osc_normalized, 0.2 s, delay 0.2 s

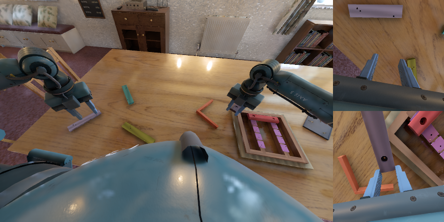R 471 -239 72, 0 1 -100, -59 -81 -1, 31. L 301 369 132, 0 0 -100, 66 -75 0, 46. Base. Camera 102 13 488, 59 11 -80, 18 -98 0

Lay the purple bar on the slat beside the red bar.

[-0.041, -0.149, 0.001, 0.002, -0.001, -0.431, 0.98, 0.000, 0.000, 0.000, 0.000, 0.000, 0.000, 0.17, 0.000, 0.000, 0.000]
